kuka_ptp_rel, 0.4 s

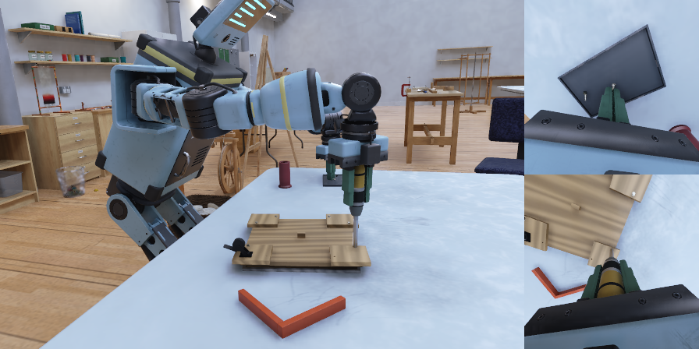R joints 114 41 -73 50 -101 98 -127, 641 -437 142, -2 2 -100, 72 70 0, 30. L joints 93 41 -73 102 70 -92 -155, 504 206 15, 1 1 -100, -54 -84 -1, 2. Torso joints 365. Base. Camera 695 -1209 385, -30 92 -24, 95 30 -4

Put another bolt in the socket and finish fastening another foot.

R: PTP_REL {A1 0.26, A2 -0.02, A3 0.01, A4 -0.01, A5 0.01, A6 0.27, A7 0.02}
R: GRIP(0.5)
L: PTP_REL {A1 0.54, A2 -0.02, A3 0.33, A4 0.14, A5 0.53, A6 -0.64, A7 0.05}
L: GRIP(0.0)
